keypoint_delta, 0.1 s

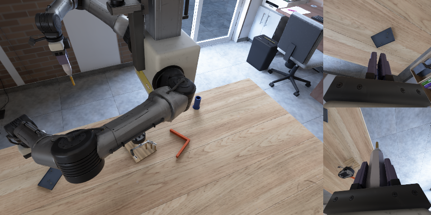R -451 527 789, 0 100 0, -31 0 95, 34. L -461 710 392, -1 100 0, -80 0 -60, 6. Base. Camera 1701, 1 73 68, 100 -2 0

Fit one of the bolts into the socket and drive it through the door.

R500499500491500532512500467 L501500500496500497503500502 B530499500
